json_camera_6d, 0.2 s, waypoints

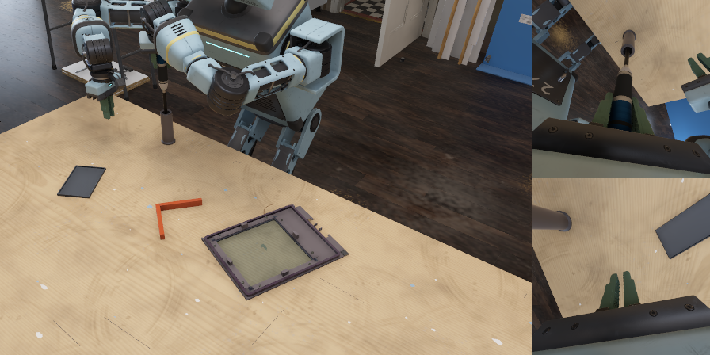R -497 -202 1682, -3 81 59, -44 52 -73, 9. L -323 -353 1650, -10 46 88, -99 6 -15, 30. Base. Camera 989, 4 -80 -59
{"right": {"position": [-0.497, -0.202, 1.682], "rotation": [0.895, 0.288, -0.340, -0.444, 0.519, -0.731], "gripper": 0.009}, "left": {"position": [-0.323, -0.353, 1.650], "rotation": [0.120, 0.884, -0.451, -0.987, 0.059, -0.148], "gripper": 0.030}, "base": [0.000, 0.000, 0.000]}

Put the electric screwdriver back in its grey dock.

{"right": {"position": [-0.497, -0.202, 1.682], "rotation": [0.895, 0.286, -0.341, -0.444, 0.519, -0.730], "gripper": 0.010}, "left": {"position": [-0.324, -0.326, 1.670], "rotation": [0.121, 0.884, -0.451, -0.987, 0.060, -0.147], "gripper": 0.000}, "base": [0.000, 0.000, 0.000]}
